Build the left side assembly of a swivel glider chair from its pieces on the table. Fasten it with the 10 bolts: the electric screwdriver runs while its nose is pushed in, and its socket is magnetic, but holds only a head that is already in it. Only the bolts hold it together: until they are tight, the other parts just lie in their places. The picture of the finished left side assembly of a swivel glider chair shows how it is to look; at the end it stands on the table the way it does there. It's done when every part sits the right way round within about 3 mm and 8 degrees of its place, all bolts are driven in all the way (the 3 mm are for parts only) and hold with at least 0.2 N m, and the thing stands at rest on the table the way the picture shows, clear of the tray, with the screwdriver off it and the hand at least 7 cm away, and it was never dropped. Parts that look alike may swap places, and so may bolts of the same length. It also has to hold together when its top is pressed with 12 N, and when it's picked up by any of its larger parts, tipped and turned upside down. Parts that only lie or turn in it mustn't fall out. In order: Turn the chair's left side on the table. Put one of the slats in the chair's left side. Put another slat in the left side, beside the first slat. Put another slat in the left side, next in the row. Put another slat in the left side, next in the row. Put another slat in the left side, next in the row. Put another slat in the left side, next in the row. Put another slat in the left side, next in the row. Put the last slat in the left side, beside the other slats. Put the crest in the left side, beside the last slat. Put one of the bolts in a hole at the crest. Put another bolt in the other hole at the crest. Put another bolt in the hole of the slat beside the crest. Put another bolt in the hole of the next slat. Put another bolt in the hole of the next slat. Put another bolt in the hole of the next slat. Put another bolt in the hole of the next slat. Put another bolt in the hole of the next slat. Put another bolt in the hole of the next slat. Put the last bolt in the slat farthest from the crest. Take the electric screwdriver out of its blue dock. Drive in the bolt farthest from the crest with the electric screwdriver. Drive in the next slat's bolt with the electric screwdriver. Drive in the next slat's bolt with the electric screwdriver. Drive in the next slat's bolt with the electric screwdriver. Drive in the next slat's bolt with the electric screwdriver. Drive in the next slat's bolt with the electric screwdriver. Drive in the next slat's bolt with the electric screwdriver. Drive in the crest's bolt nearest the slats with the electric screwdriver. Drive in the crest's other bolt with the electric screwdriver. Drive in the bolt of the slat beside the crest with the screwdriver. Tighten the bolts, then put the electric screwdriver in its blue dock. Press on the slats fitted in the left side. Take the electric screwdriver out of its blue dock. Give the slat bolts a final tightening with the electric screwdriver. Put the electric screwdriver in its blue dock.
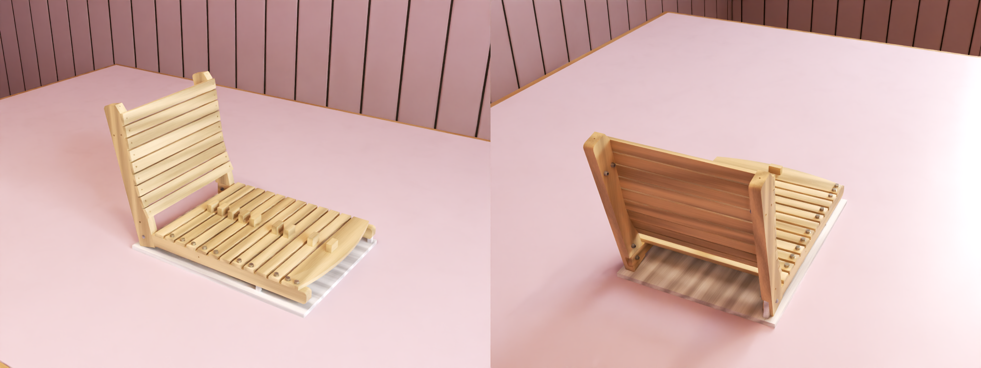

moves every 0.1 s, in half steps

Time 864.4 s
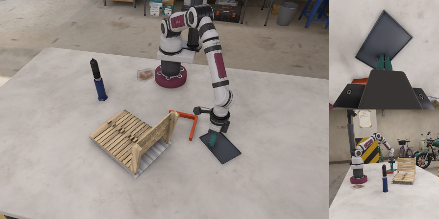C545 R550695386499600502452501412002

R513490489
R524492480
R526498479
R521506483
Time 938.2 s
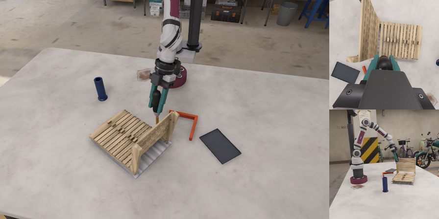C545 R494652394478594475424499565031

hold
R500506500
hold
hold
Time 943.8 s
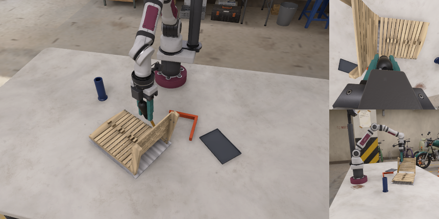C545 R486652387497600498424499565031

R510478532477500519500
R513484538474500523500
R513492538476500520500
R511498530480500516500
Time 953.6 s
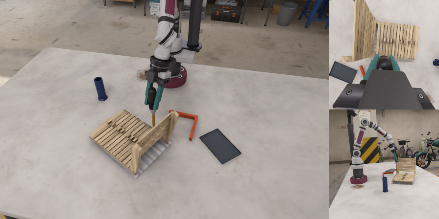C545 R490651397478595476424499565031

R500504500
R500502500
hold
R503502501
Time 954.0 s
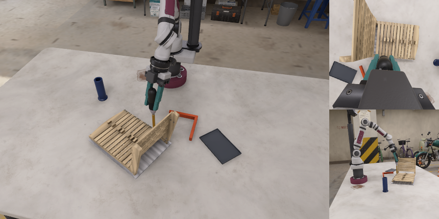C545 R490652397479595476424499565031

R504502500
hold
R500502500
hold
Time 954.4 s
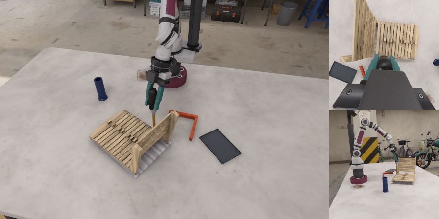C545 R491652397478594476424499565031

hold
hold
hold
hold
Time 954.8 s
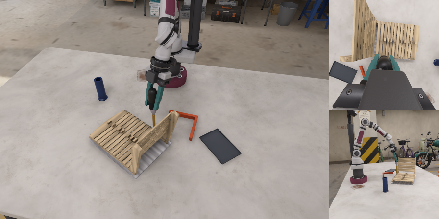C545 R490652397478595476424499565031

R500504500
R500506500
R500508500
hold
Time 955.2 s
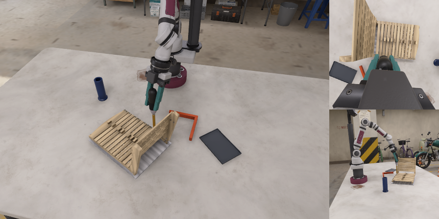C545 R490652397478595476424499565031

R498506501
R500508500
hold
hold
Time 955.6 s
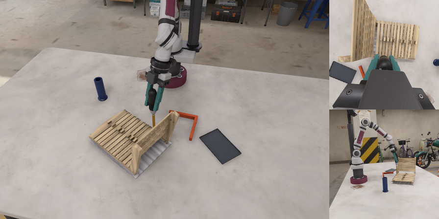C545 R490653397478595476424499565031

hold
R500506500
hold
R500508500
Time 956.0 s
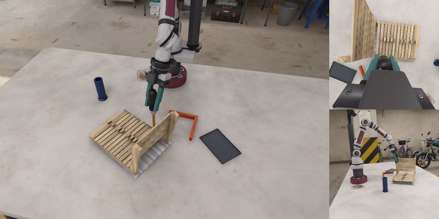C545 R490653397478595476424499565031

hold
hold
hold
R500506500
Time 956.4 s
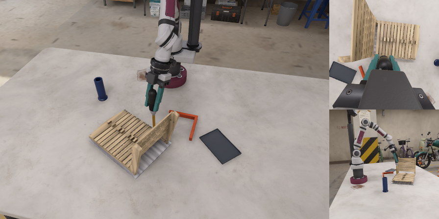C545 R490653397478595476424499565031

hold
R500508500
hold
hold
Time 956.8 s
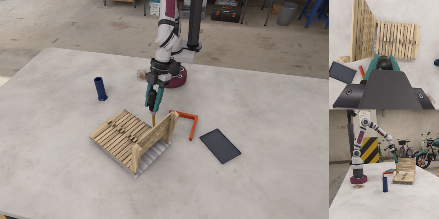C545 R490653397478595476424499565031

hold
hold
hold
R500508500
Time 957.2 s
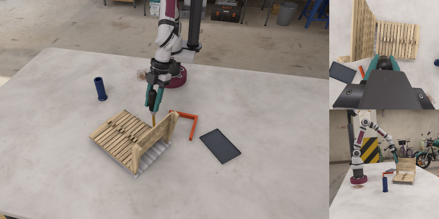C545 R490653397478595476424499565031

hold
R500506500
hold
R500506500
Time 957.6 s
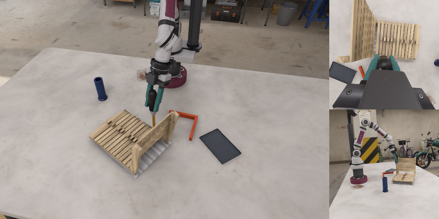C545 R490654397478595476424499565031

R500508500
hold
hold
hold
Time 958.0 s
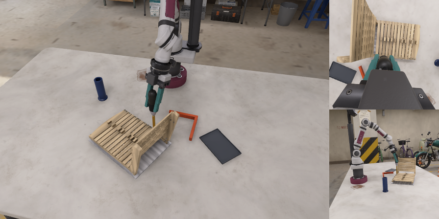C545 R490654397478595476424499565031

hold
R500508500
hold
hold
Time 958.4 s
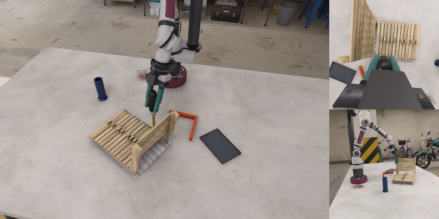C545 R490654397478595476424499565031

hold
hold
R500508500
hold
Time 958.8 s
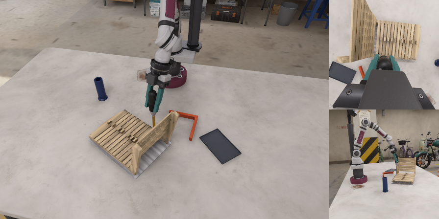C545 R490654397478595476424499565031

hold
hold
hold
hold
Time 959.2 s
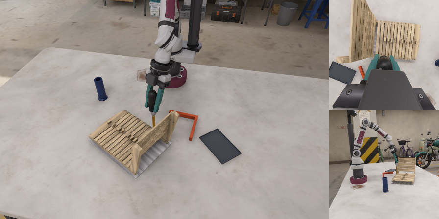C545 R490654397478595476424499565031

hold
hold
hold
hold
